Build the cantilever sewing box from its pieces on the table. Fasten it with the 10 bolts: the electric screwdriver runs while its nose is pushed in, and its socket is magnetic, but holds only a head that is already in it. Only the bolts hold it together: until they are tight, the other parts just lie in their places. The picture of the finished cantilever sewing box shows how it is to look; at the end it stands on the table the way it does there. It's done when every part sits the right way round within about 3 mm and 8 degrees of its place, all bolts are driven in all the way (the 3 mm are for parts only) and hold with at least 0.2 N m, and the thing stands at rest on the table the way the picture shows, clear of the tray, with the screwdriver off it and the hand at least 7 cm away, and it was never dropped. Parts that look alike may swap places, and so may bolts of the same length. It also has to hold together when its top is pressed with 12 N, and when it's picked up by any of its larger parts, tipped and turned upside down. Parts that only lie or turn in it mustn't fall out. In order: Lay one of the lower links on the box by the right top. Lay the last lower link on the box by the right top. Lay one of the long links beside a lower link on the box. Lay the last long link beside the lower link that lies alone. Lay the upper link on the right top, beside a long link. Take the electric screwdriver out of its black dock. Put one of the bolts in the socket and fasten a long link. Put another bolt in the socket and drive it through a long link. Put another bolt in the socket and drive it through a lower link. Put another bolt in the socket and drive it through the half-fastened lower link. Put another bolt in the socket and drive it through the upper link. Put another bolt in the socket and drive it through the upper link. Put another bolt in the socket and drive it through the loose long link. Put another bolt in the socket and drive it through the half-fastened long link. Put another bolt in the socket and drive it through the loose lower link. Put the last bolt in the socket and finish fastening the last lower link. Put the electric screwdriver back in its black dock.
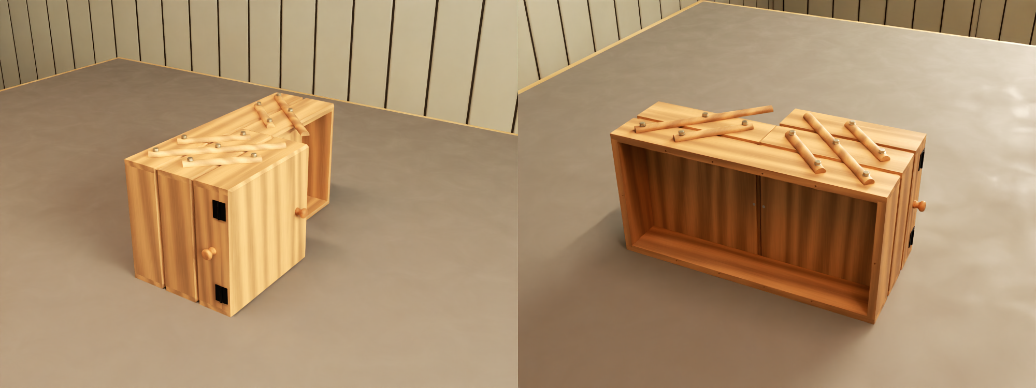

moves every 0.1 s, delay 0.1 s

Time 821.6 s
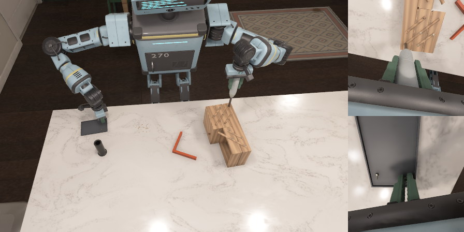C553 R390786460499600499458500591007e343694507 L566713456500600500400500491032e623692495

hold
L500504499
hold
hold
hold
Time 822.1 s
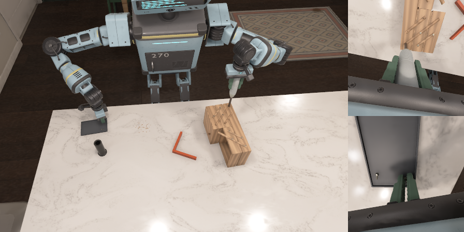C553 R390786460499600499458500591007e343694507 L566713456500600500400500491032e623692495

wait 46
R500500500 L500498500500499500500
R500497500 L499484500500496500500e501483499
R499495499 L496475500500496501500e501473498
R498494498 L489475499499501502500e498476494
R498496498 L480484498499504504500e495483490
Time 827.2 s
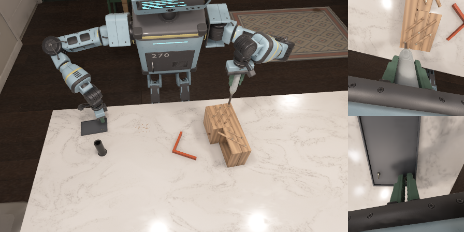C553 R390785459499600499458500591007e343693508 L565705456499600500401499487032e624686494

R497500497 L471490495499503506500e493483488
R497504497 L463496495500501508500e491483487
R498505498 L455501495499500510500
R500505500 L450505494499500511500e484499478
L448508493499500512500
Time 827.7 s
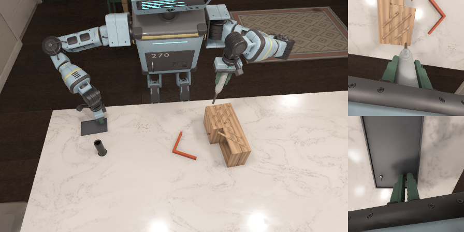C553 R389786458499600499458500591007e343693507 L546703453485599498402485491032e619678487

R500501500499500500503 L449506491499500512500
L451506490499500511500
R500501500500500500500 L450506489499500512500e478508477
R500500500 L449506490499500512500
R500499500 L448506492499500512500
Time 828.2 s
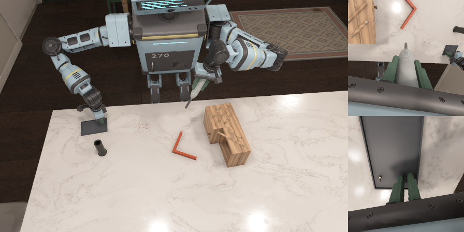C553 R389786458499600499458500591009e343694507 L519707448465593497407465491032e608682474

R500498500 L449504494499500511500
R500496500500500500505 L453504493499500510500
R500492500 L459508492499500509500
R502488501 L467510493499500507500e483511491
R505485502500500500495 L478510495499500505500
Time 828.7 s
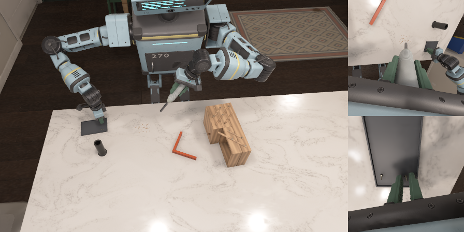C553 R389784458499600499458501591014e343693508 L494711444449586496414449492032e594688463

R506484503 L486507497499500503500
R506488504 L494506498
R505491502 L498502498
R503496501501500499500 L499501499500500501500
hold
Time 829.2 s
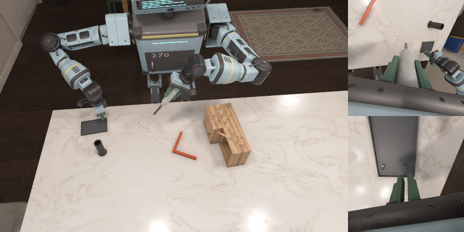C553 R392777459499600499458501591008e343690509 L488714442446584495416446493032e590691461

R500500500
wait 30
R500501500
R500503500
R500507501500501500500
R499511501500502500500
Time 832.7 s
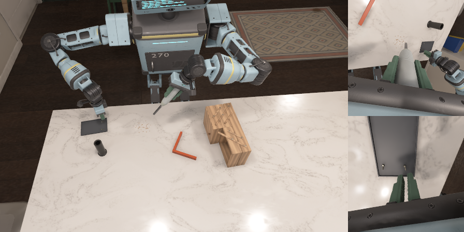C553 R392777459500600500458500591008e343690509 L488714442446584495417445493032e590691461

R499514501
R499515500500501501500
R500513499500501500500
R499510499
R499507499
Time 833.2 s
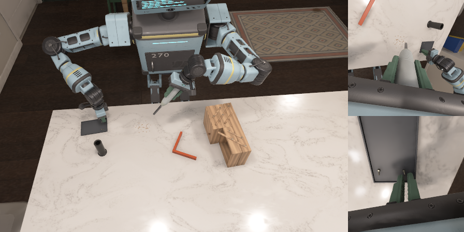C553 R392785459500600500460500592008e343694507 L488714442446584495417445493032e590691461

R500505500
R500503501
hold
hold
R500502501500500500492
hold
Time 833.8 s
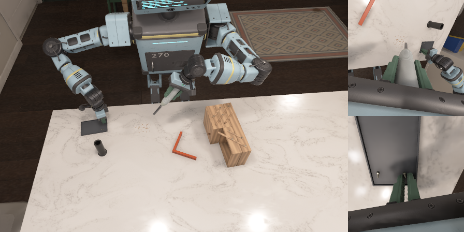C553 R392786459500600499460500592008e344695507 L488714442446584495417445493032e590691461

hold
hold
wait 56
R500501500
R500499500
R499496500
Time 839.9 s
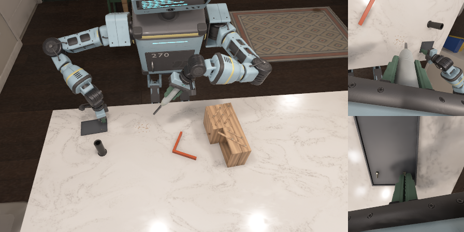C553 R392786459500600500460500592002e344695507 L488714442446584495417445493032e590691461

R499491500
R500487500500499500500
R503484497500496499500
R507484494500492498500
R513485490500485497500
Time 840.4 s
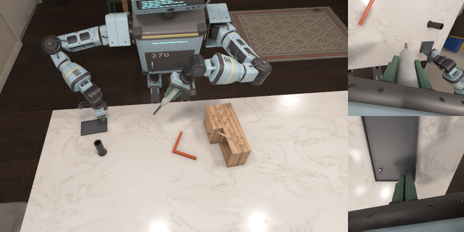C553 R392781459500600499458501591002e343692508 L488714442446584495417445493032e590691461

R518486486499478495500
R523488479498470493500
R527490476498465492500e506515481
R529491474496463491500
R530491474494462491500
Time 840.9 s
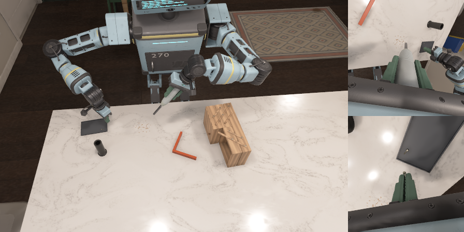C553 R403774450511599500422508562002e345697502 L488714442446584495417445493032e590691461

R531492474493462491500
R531492474492461491500
R530491475491462491500
R531491477490463490500
R532491484488463490500
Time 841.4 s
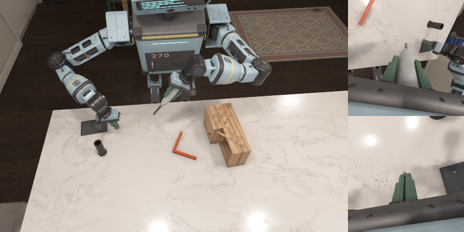C553 R419769436527596501404527494002e351706490 L488714442446584495416445493032e590691461

R533490491486463490500
R535488498485464490500
R536487504485464490500
R536486510484464490500
R535486513483466490500
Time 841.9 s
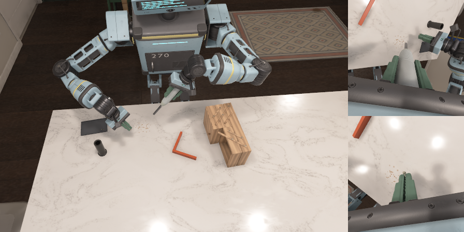C553 R438763432543590502438532429002e357712483 L488714442446584495417445493032e590691461

R533487515482468490500
R532488516482469490500e505503496
R531487514484474491500
R527487510487480493500 L501499500
R521490506491486496500
